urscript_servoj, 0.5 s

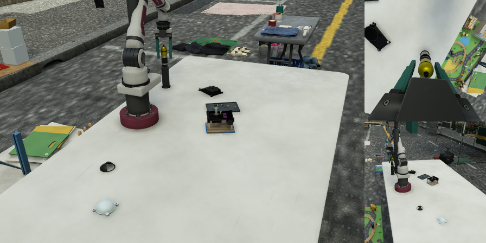R joints -100 30 93 -24 78 150, -62 383 928, 5 -15 -99, -94 -33 0, 51. Camera 815 -1242 1535, -39 79 -47, 91 42 -4
servoj([-1.7493, 0.5238, 1.6229, -0.4120, 1.3609, 2.6113])
rq_move(91)

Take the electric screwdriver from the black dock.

servoj([-1.7494, 0.5443, 1.6830, -0.3780, 1.2604, 2.6481])
